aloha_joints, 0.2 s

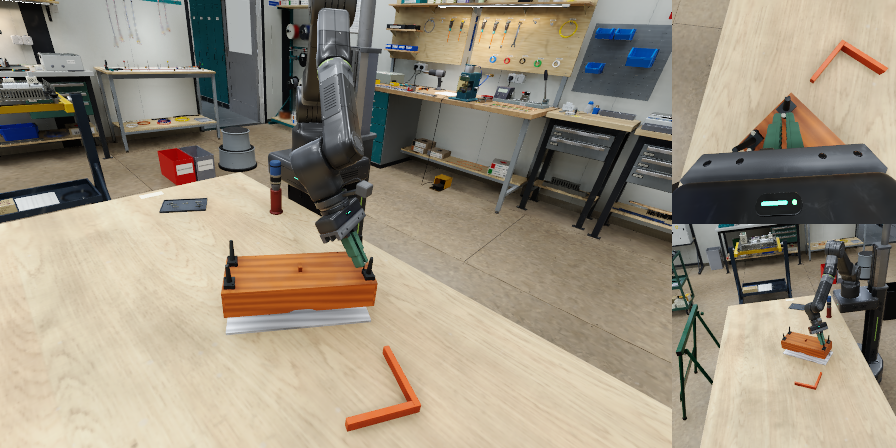R joints -55 57 70 40 43 -79, 383 544 148, -19 48 -85, 96 29 -5, 6. Torso joints 533. Base. Camera 852 920 552, -63 -61 -48, -72 69 7
[-0.958, 0.998, 1.216, 0.700, 0.743, -1.375, 0.05, 0.533, 0.000, 0.000, 0.000]

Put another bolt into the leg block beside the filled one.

[-0.961, 0.999, 1.217, 0.696, 0.740, -1.372, 0.00, 0.533, 0.000, 0.000, 0.000]
